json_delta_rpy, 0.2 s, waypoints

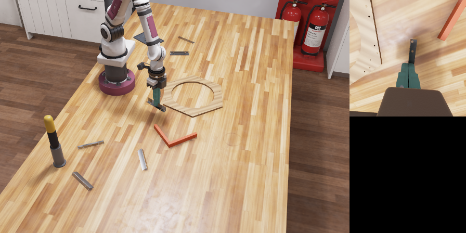R 240 -152 66, -1 -1 -100, -44 -90 1, 0. Camera 603 -1361 1107, -17 73 -66, 97 25 2

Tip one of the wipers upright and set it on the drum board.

{"arm": {"position": {"x": 4.1, "y": 15.1, "z": 0.0}, "rotation": {"roll": 0.3, "pitch": -0.4, "yaw": 19.0}}}
